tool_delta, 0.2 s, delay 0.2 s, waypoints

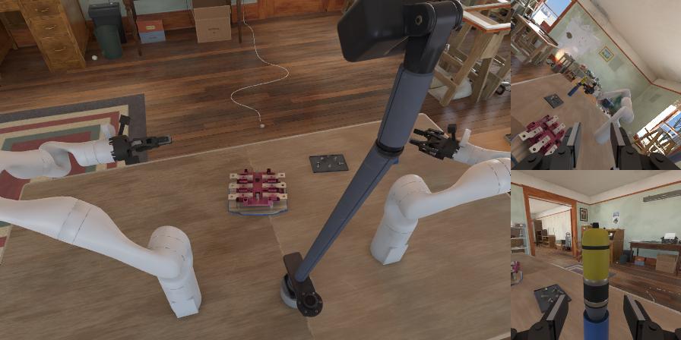R 614 835 1000, -83 0 56, 56 1 83, 62. L -289 657 778, 97 0 25, 17 -71 -68, 34. Camera 989, -1 71 70, 100 1 0

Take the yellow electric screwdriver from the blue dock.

R501502541500500500500 L500500500
